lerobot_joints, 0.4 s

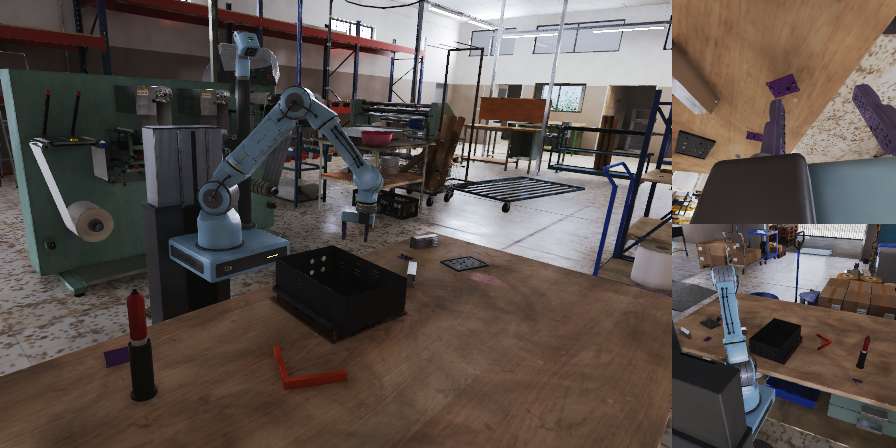R joints -40 35 -5 105 -8 47 80, 464 293 125, 0 -1 -100, -86 -51 1, 63. Torso joints 480. Base. Camera 1325 -753 559, -66 70 -28, 72 70 4
{"j1.pos": -39.6, "j2.pos": 35.0, "j3.pos": -4.9, "j4.pos": 105.4, "j5.pos": -8.3, "j6.pos": 46.6, "j7.pos": 80.1, "grip.pos": 87, "t1.pos": 479.8, "forward.pos": 0.0, "left.pos": 0.0, "turn_left.pos": 0.0}

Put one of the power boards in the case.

{"j1.pos": -42.4, "j2.pos": 44.3, "j3.pos": -2.5, "j4.pos": 96.0, "j5.pos": -10.1, "j6.pos": 46.6, "j7.pos": 76.8, "grip.pos": 87, "t1.pos": 479.7, "forward.pos": 0.0, "left.pos": 0.0, "turn_left.pos": 0.0}
